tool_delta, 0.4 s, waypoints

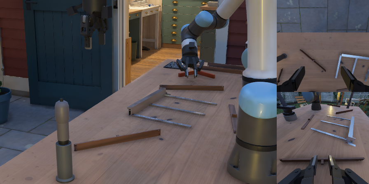R 247 440 1736, -3 56 -82, -100 0 3, 28. L -136 220 1243, 0 100 -1, 37 1 93, 85. Camera 513, 0 29 96, 100 -1 0

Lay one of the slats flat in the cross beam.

R488499508500499500500 L500500500500500500500
